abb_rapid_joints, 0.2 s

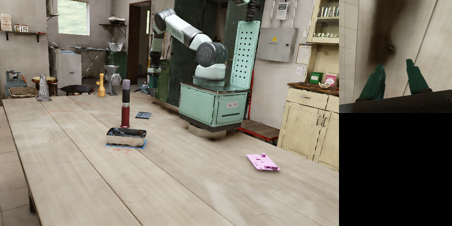R joints 78 59 -29 81 34 49 -51, -49 -601 127, 1 1 -100, 91 40 1, 41. Camera 884 850 420, -58 -77 -27, -81 58 8
MoveAbsJ [77.7,59.3,-29.1,80.5,33.9,49.4,-51.1], vmax, fine, tool0;
g_MoveTo 41.0;

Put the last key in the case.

MoveAbsJ [80.1,65.3,-27.6,76.3,35.3,47.2,-50.5], vmax, fine, tool0;
